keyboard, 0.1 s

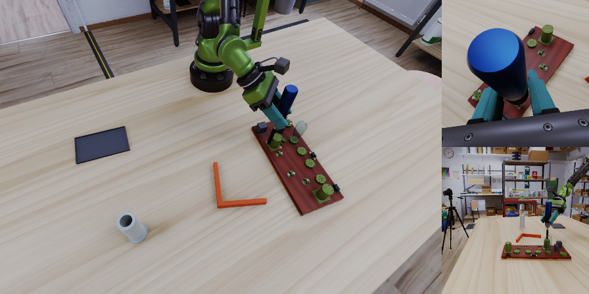R 191 432 397, 70 65 -29, -38 0 -93, 36. Camera 588, 6 83 56, 100 -7 0

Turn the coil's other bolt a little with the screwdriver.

> x36
